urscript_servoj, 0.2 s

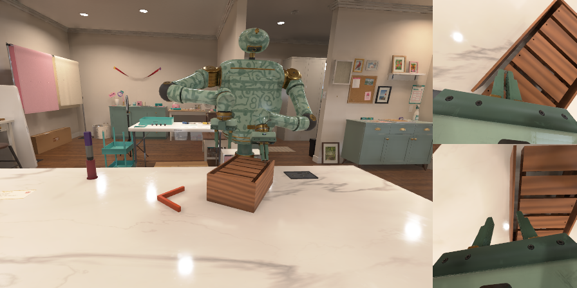R joints 71 48 -83 116 104 -105 -60, 399 -201 187, 0 0 -100, 34 94 0, 48. L joints 45 9 -74 101 49 -115 111, 441 -15 137, 52 -1 -85, -3 -100 -1, 6. Torso joints 391. Base. Camera 1358 -336 417, -97 11 -23, 10 99 2
servoj([1.2327, 0.8379, -1.4475, 2.0169, 1.8157, -1.8359, -1.0446]) # right
rq_move(144) # right
servoj([0.7926, 0.1654, -1.2965, 1.7631, 0.8599, -2.0009, 1.9395]) # left
rq_move(241) # left
set_torso([0.391])
set_base([0.000, 0.000, 0.0000])

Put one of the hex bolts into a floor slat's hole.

servoj([0.7902, 0.1657, -1.3011, 1.7575, 0.8513, -1.9889, 1.9361]) # left
rq_move(255) # left
set_base([0.000, 0.000, 0.0005])
